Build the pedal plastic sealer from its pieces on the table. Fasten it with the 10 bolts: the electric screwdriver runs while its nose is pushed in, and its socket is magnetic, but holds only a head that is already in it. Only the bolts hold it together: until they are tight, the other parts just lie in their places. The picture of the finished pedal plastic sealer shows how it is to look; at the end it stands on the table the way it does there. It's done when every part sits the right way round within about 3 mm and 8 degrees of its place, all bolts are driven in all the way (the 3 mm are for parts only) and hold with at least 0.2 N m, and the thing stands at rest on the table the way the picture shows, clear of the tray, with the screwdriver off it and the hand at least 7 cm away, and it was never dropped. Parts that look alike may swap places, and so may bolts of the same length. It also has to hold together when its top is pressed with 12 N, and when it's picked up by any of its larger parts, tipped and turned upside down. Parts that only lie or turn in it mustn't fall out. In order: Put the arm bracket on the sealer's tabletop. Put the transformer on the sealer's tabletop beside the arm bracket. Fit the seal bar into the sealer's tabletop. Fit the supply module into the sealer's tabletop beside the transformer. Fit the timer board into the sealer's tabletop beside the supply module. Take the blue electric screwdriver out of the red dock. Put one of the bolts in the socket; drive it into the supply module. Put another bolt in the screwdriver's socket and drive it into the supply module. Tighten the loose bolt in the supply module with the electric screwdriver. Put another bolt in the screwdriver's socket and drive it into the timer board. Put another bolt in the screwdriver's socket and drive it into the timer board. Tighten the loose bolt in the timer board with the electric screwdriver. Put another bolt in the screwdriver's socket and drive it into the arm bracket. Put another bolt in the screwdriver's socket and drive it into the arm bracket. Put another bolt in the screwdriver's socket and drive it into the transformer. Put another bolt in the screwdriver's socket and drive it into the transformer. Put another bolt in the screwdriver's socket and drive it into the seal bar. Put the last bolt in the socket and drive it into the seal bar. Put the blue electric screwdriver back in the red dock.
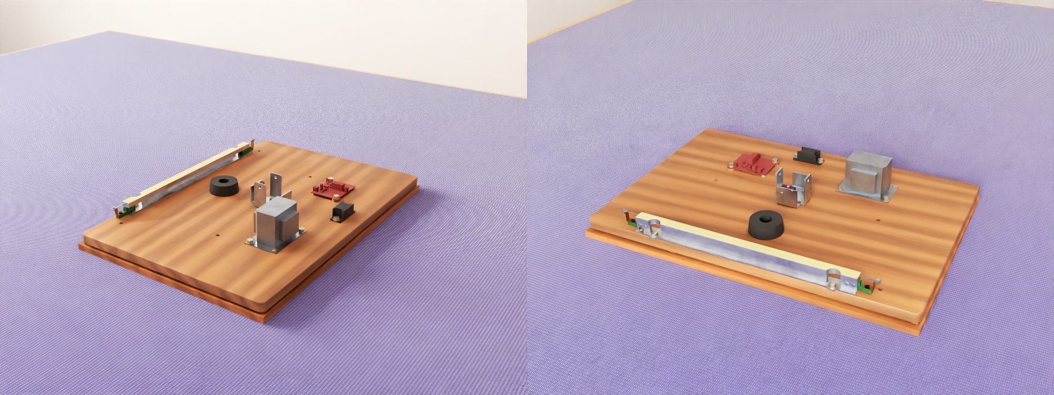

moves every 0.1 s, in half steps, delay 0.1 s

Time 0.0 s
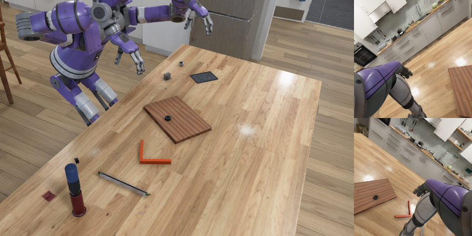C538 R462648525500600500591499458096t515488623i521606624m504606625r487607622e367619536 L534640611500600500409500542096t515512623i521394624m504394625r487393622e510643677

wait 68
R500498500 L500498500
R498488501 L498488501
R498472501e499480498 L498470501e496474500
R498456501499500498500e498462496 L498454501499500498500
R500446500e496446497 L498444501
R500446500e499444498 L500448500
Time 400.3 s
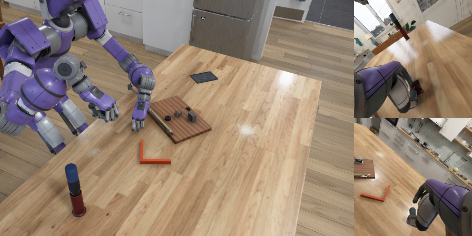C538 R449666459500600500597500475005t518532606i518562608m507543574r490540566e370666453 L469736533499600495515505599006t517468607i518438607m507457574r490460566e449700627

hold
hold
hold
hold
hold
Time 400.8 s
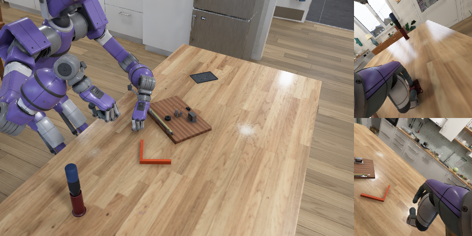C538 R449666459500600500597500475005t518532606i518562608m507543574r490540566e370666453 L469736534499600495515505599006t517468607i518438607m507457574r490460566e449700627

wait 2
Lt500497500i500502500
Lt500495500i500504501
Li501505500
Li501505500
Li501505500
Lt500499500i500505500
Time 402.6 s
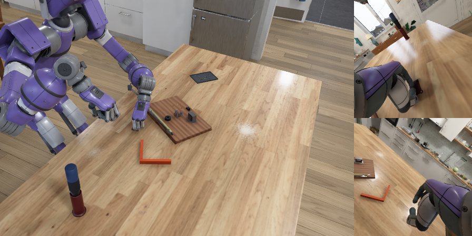C538 R449666459500600500597500475005t518532606i518562608m507543574r490540566e370666453 L469736534499600495515505599000t518463606i519447608m507457568r490460561e449700627

Lm500500497r500499497
Lm500500497
Lr500499498
Lm500499498r500499499
Lr500499499
Lm500499499r500499499
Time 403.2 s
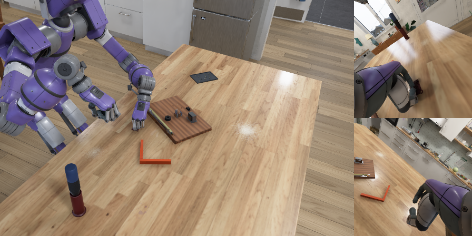C538 R449666459500600500597500475005t518532606i518562608m507543574r490540566e370666453 L469736534499600495515505599000t517463606i519447608m507456563r490458556e449700627

Li501505497r500499499
hold
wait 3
L500498500
L500496500
L502488499
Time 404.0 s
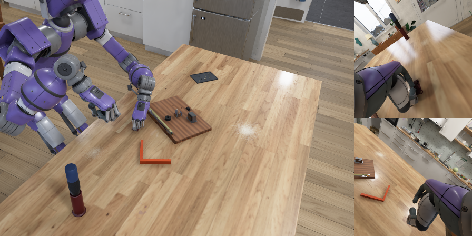C538 R449666459500600500597500475005t518532606i518562608m507543574r490540566e370666453 L469736534499600495515505599000t517463606i519447608m507455563r490457556e449700627

L504478503
L508464507
L514448513
L523438519500498500500
L533442530500492500500t501495498
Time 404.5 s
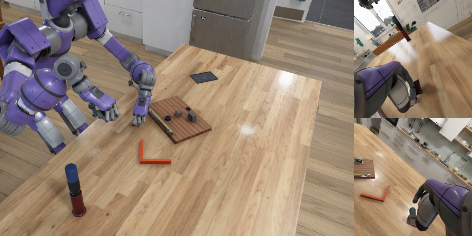C538 R449666459500600500597500475005t518532606i518562608m507543574r490540566e370666453 L471727535500600495515505599000t517463606i519447608m507455563r490457556e452697628

L545450540500484500500
L555466550501476502500
L566478558501470502500
L571492565500464500500
L576500569500460500500
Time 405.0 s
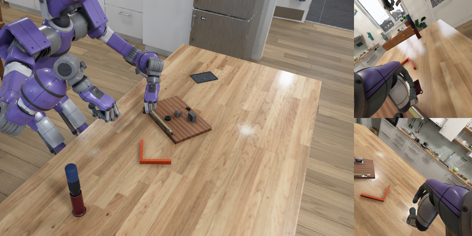C538 R449666459500600500597500475005t518532606i518562608m507543574r490540566e370666453 L485717547500600495496505600000t517463606i519447608m507455563r490457556e454692638

L576502569502458499500
L578500568502458499500
L579500567500460500500
L578504565500464500500
L569512561502468499500
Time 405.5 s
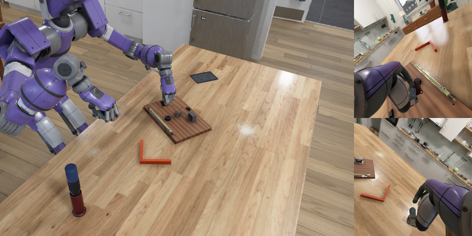C538 R449666459500600500597500475005t518532606i518562608m507543574r490540566e370666453 L505718565501600495460505592000t517463606i519447608m507455563r490457556e453688647

L560520555501474497500
L544530543499484498500
L532536531500492500500
L517534516502496499500
L509530509
